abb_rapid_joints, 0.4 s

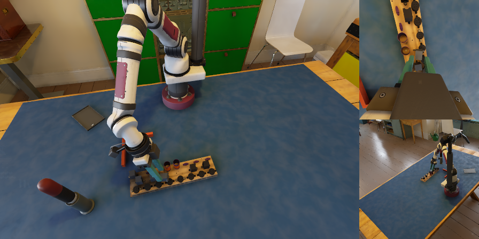R joints 28 42 99 16 46 -140, 418 -138 63, 18 24 -95, 97 -22 13, 28. Camera 654 -95 614, -63 9 -77, 18 98 -3
MoveAbsJ [27.8,41.8,99.2,16.2,45.7,-139.8], vmax, fine, tool0;
g_MoveTo 28.4;

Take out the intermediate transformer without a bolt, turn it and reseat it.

MoveAbsJ [26.5,43.2,98.7,14.3,44.1,-136.9], vmax, fine, tool0;
